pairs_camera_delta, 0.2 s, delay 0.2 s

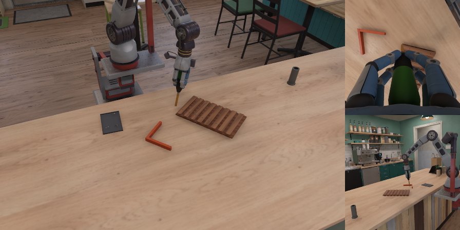R 36 -146 1284, -11 77 63, 33 -57 75, 7, tips 20 -10 145, 18 13 146, -18 13 145, -18 -12 145. Base. Camera 928, 0 -75 -66

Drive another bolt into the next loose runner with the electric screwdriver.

position x=+47 y=+12 z=+3 rotation rx=+1.3 ry=+9.4 rz=-3.2 grip=-7 thumb thumb_x=-3 thumb_y=+11 thumb_z=-5 index index_x=+1 index_y=-22 index_z=-11 middle middle_x=+1 middle_y=-20 middle_z=-10 ring ring_x=+1 ring_y=+22 ring_z=-11 | base forward=+0 left=+0 turn_left=+0.0
